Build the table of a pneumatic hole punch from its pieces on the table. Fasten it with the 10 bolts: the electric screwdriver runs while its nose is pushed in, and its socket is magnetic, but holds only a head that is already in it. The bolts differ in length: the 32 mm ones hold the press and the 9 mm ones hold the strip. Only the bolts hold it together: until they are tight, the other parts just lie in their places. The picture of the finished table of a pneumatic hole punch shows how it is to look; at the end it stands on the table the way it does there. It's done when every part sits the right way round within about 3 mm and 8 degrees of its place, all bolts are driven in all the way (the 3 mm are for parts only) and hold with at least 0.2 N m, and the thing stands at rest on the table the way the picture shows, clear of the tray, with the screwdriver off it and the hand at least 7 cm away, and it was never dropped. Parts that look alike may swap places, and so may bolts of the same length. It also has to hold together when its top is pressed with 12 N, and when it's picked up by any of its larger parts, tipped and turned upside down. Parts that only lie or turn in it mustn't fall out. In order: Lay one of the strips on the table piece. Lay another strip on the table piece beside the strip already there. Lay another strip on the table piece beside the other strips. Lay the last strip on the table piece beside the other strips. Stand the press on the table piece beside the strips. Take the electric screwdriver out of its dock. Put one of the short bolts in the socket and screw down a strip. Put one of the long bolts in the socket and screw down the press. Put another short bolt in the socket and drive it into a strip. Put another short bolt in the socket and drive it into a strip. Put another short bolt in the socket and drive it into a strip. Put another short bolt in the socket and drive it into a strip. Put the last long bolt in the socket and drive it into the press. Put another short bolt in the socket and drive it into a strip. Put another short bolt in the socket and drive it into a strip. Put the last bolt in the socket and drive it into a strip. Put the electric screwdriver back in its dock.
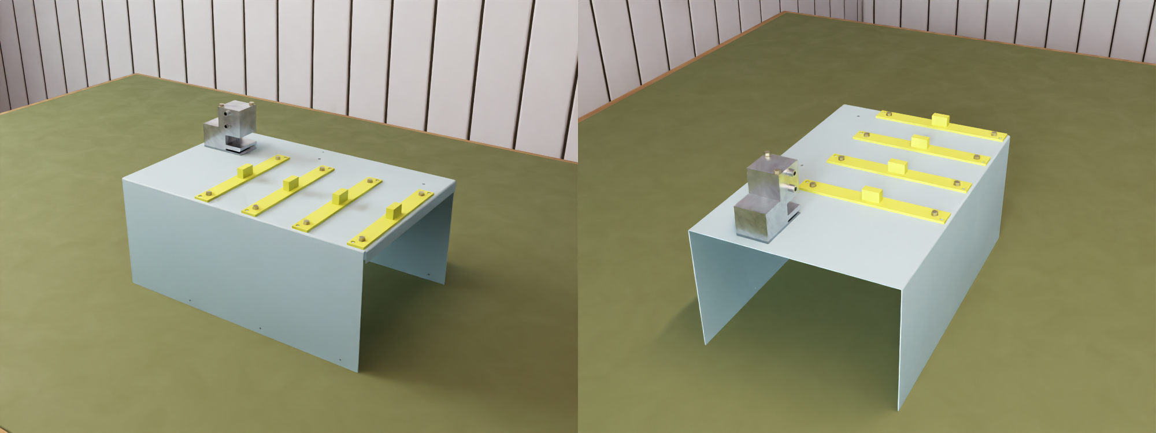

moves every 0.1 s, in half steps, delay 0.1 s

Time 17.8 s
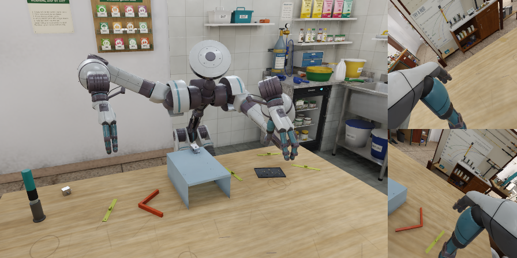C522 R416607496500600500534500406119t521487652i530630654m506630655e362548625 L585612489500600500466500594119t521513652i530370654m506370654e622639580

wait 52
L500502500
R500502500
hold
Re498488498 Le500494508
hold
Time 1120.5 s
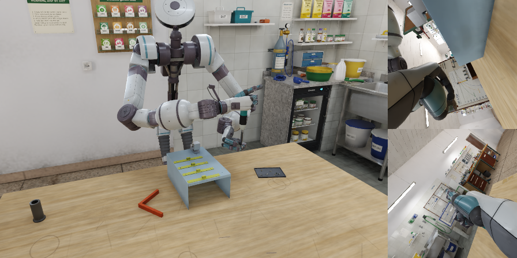C522 R572577562561496579579498439000t586617598i532552586m507552585e417609579 L561639545570512429569515571000t524451633i528435635m509445581e592633705

hold
hold
hold
hold
hold
hold
hold
hold
hold
hold
Li500502499
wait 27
R502500500
R504506500
R508516502e504504502
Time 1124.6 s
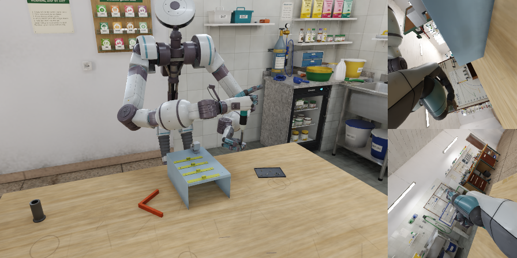C522 R573577562561496579579498439000t586617598i532552586m507552585e417609579 L561639545570511429569515570000t524451633i528435635m509445581e592633705

R508522504
R506524504
R504520502
R502516500e502504504 L498496500
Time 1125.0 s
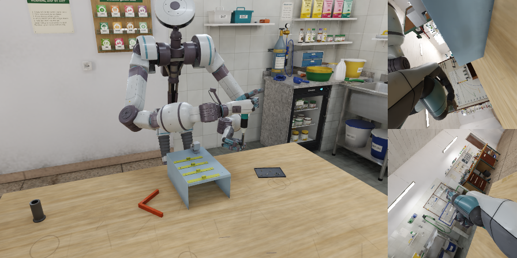C522 R574582562561496579579498439000t586617598i532552586m507552585e419611581 L561639545570512429569515570000t524451633i528435635m509445581e592633705

R502514500e500502502
R500512500 L500498500
R500516502
R500514502
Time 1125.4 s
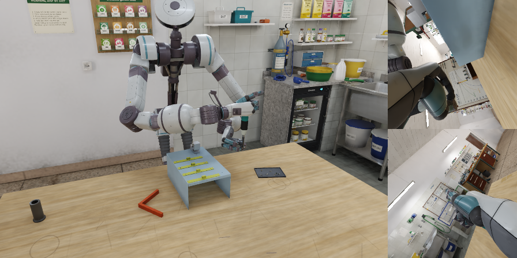C522 R574584562561497579579498439000t586617598i532552586m507552585e419612582 L561639545570512429569515571000t525451633i528435635m509445581e592633705

R502514502
R502512502
R500510502
hold
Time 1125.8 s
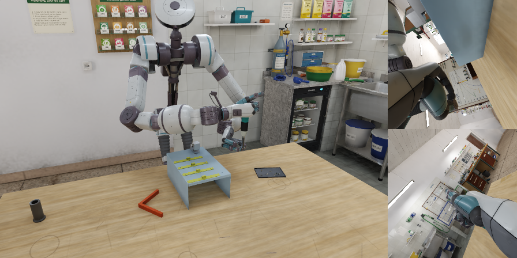C522 R575586563561499580580498439000t586617598i532552586m507552585e419612582 L561639545570511429569515570000t527451633i528435636m509445581e591633705

Li500503499
R498502500
R496500498
R496494498e498500500 L500498502
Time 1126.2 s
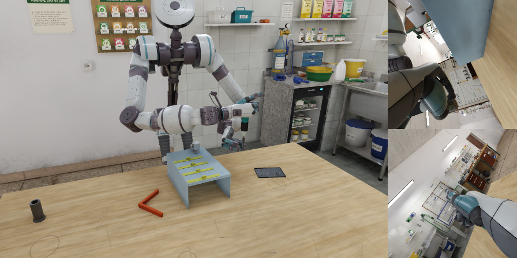C522 R575586563561499580580498439000t586617598i532552586m507552586e419612582 L561639545570511429569515570000t526452634i528436635m509445581e591633705

R496492498
R496492498
R496494498 L500498500
Le510492497
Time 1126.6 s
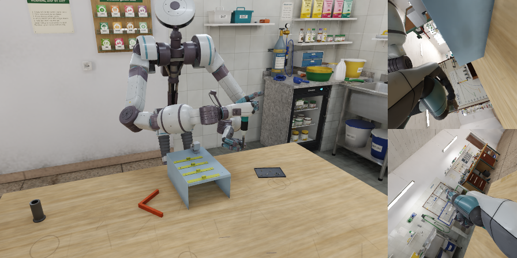C522 R574584562561497579579498439000t585617598i532552586m507552586e419612582 L561639545570511429569515570000t526451634i528436635m509445581e591633705

R500496500
hold
hold
hold
L500500502
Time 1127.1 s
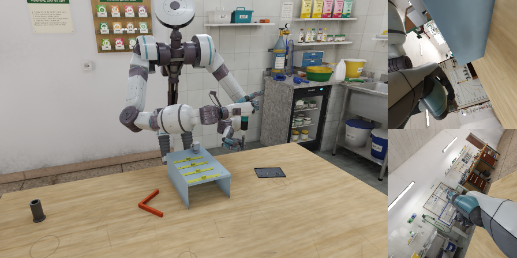C522 R574584562561497579579498439000t585617598i532552586m507552585e419612582 L561639545570511429569515570000t525451633i528436635m509445581e593632704

hold
hold
Lt500496498i501503498
hold
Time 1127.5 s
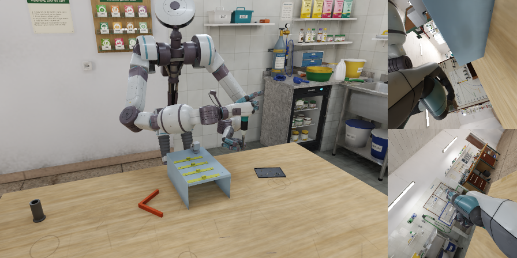C522 R574584562561497579579498439000t585617598i532552586m507552585e419612582 L561639545570511429569515570000t525451633i528436635m509445581e593632704

R500500500
R500502500
R500506502
R500510502
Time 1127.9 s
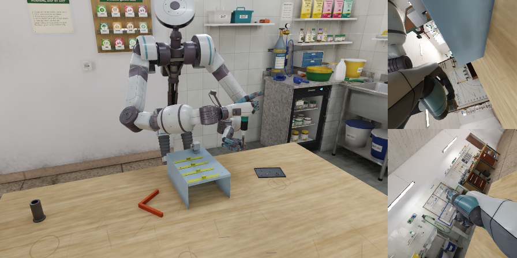C522 R574584562561497579579498439000t585617598i532552586m507552585e419612582 L561639545570512429569515571000t525450633i528436635m509445581e593632704

R500512502e498504502
R500514502
R500512504
R500508502
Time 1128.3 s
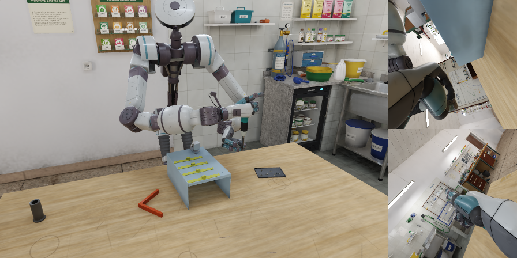C522 R574586563561498579579498439000t585617598i532552586m507552585e419613582 L561640545570512429569515571000t526451633i528436635m509445581e592633704

hold
hold
hold
R498500498
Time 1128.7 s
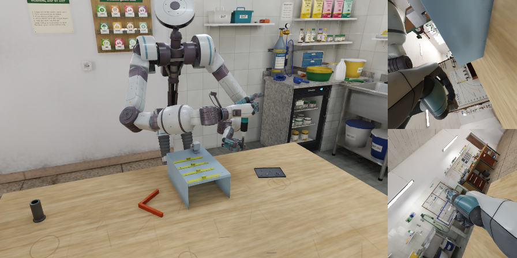C522 R574586563561499579579498439000t585617598i532552586m507552586e419612582 L561639545570511429569515570000t527450633i529436635m509445581e592633704

R498494498e500502502
R498490498
R498492498
R498494498e500500500
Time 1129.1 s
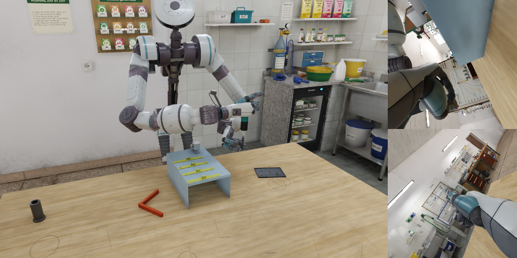C522 R574585562561498579579498439000t585617598i532552586m507552586e419612581 L561639545570511429569515570000t526450633i529436635m509445581e593633704

hold
hold
hold
hold
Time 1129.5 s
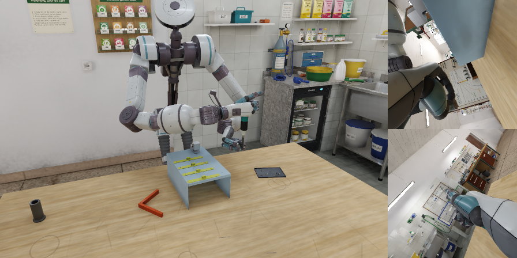C522 R574584562561497579579498439000t585617598i532552586m507552585e419612582 L561639545570511429569515570000t526450633i528436635m509445581e593632704

hold
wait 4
Lt499497499
L498500500t499498499i500501500m500500501
L498504500m500500502
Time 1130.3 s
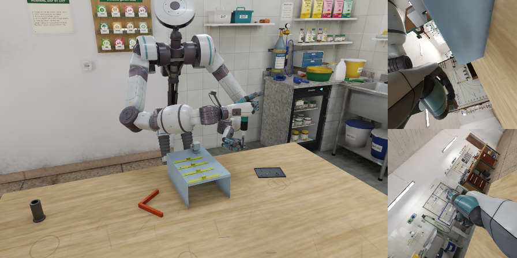C522 R574584562561497579579498439000t585617598i532552586m507552585e419612582 L561639545570512429569515570000t526450633i529437635m509445581e593632704

L500510500m500500503
L500514500t499498499m500500503
R500496502 L498516500m500500503
L498512500
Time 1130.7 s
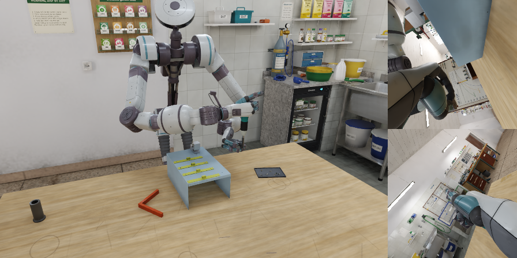C522 R574585562561496579579498439000t585617598i532552586m507552585e419612582 L561641545570512429569515571000t525450633i528436635m509445585e592633705

Lt500499499i500499500m500501502
L500502500m500501503
Lm500500503
Lt500498499i500501500
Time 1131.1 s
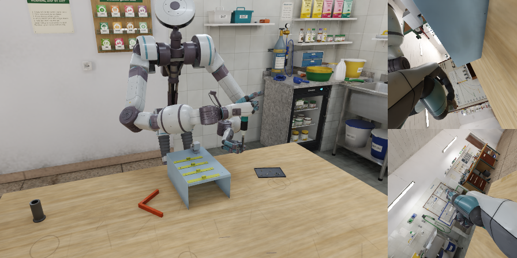C522 R574584562561496579579498439000t585617598i532552586m507552585e419612582 L561642545570511429569515571000t524450633i528435635m509446588e591634705

Lm499500500
Lm500500499
Lm500500499
R500498500
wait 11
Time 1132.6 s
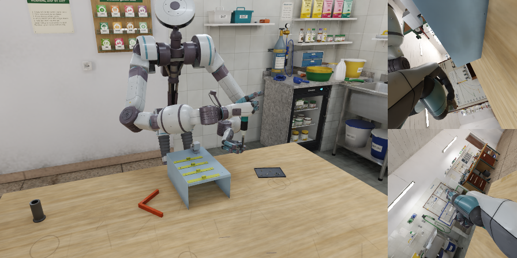C522 R574584562561496579579498439000t585617598i532552586m507552585e419612582 L561642545570512429569515570000t524450633i528436635m509446588e591634705

hold
hold
hold
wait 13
Lt500501500i499498500m500500501
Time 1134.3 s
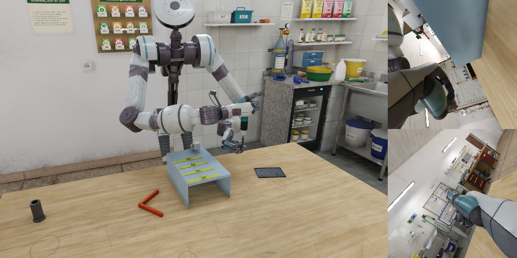C522 R574584562561496579579498439000t585617598i532552586m507552585e419612582 L561642545570512429569515570000t524450633i528436635m509446588e591634705

R500496500 Lt500504500i499495500m500500503
Lt500505500i499493500
Lt500504500i499494500m500500503
Lm500500502
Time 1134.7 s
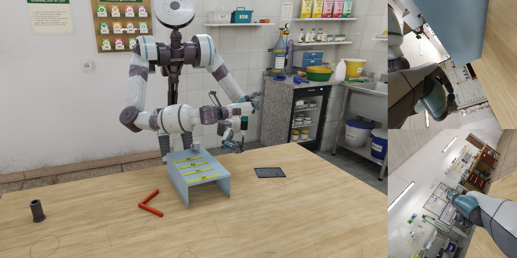C522 R574584562561496579579498439000t585617598i532552586m507552585e419612582 L561642545570511429569515570000t524454633i527430635m509446591e591634705

Lt500501500
R500492500
R498482500
R498468500e495480486
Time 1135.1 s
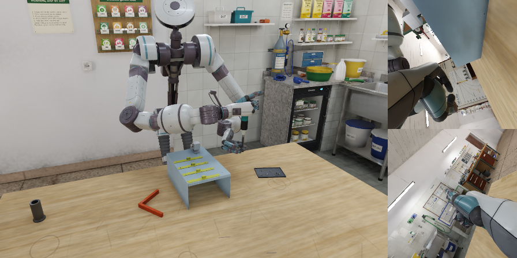C522 R574583562561496579579498439000t585617598i532552586m507552585e419612582 L561642545570512429569515570000t524455633i527428635m509446592e591634705

R498458500e493474482
R494452500m500502493e491470479
R488450499e485470479 L502500502
R478460499e477476483 L504502502502498504500
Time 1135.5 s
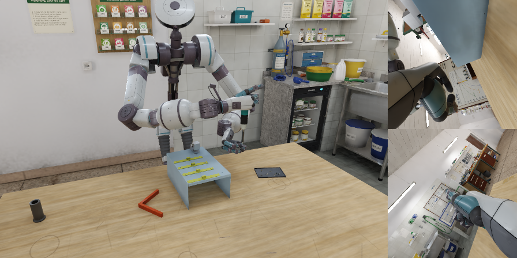C522 R573575562561496579579498439000t585617598i532552586m507552585e418608579 L561642545570511429569515570000t524455633i527428635m509446592e591634705

R468472498e469482488 L510506505503494510500
R456486495 L517510509503490518500i500501500
R448494497e454498503 L527514514504484526500
R444504497e449504509 L537520516506478534500t500499500
